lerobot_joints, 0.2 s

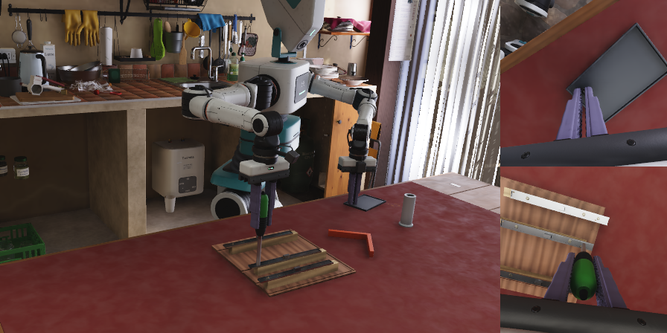R joints 87 110 -87 82 -89 90 5, 219 -697 158, 0 -1 -100, -54 -84 1, 30. L joints 79 5 -102 91 -101 78 -151, 379 -42 19, 0 0 -100, 86 52 0, 6. Torso joints 344. Base. Camera 569 -1943 702, -28 91 -29, 95 31 5
{"right_j1.pos": 86.6, "right_j2.pos": 110.0, "right_j3.pos": -86.8, "right_j4.pos": 82.5, "right_j5.pos": -89.2, "right_j6.pos": 89.9, "right_j7.pos": 5.4, "right_grip.pos": 24, "left_j1.pos": 79.0, "left_j2.pos": 5.4, "left_j3.pos": -101.7, "left_j4.pos": 91.3, "left_j5.pos": -100.8, "left_j6.pos": 77.7, "left_j7.pos": -150.6, "left_grip.pos": 5, "t1.pos": 343.6, "forward.pos": 0.0, "left.pos": 0.0, "turn_left.pos": 0.0}

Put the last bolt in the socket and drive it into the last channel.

{"right_j1.pos": 86.7, "right_j2.pos": 109.9, "right_j3.pos": -87.6, "right_j4.pos": 82.2, "right_j5.pos": -88.6, "right_j6.pos": 89.1, "right_j7.pos": 5.0, "right_grip.pos": 16, "left_j1.pos": 78.9, "left_j2.pos": 5.2, "left_j3.pos": -101.7, "left_j4.pos": 91.1, "left_j5.pos": -100.9, "left_j6.pos": 77.7, "left_j7.pos": -150.7, "left_grip.pos": 4, "t1.pos": 343.2, "forward.pos": 0.0, "left.pos": 0.0, "turn_left.pos": 0.0}
